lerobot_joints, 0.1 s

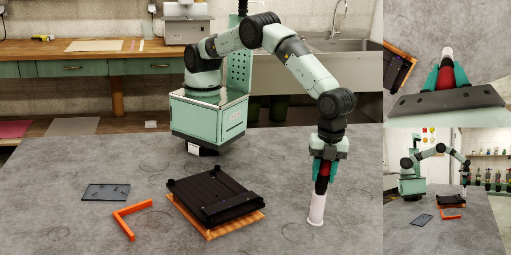R joints -67 60 7 63 -6 58 48, 202 559 161, -2 -2 -100, -44 90 -1, 34. Camera 1141 840 712, -71 -58 -40, -63 78 0
{"j1.pos": -67.4, "j2.pos": 60.2, "j3.pos": 7.1, "j4.pos": 63.1, "j5.pos": -6.4, "j6.pos": 58.1, "j7.pos": 48.3, "grip.pos": 36}

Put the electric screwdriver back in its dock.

{"j1.pos": -66.9, "j2.pos": 60.1, "j3.pos": 7.5, "j4.pos": 63.4, "j5.pos": -6.1, "j6.pos": 57.7, "j7.pos": 47.9, "grip.pos": 59}
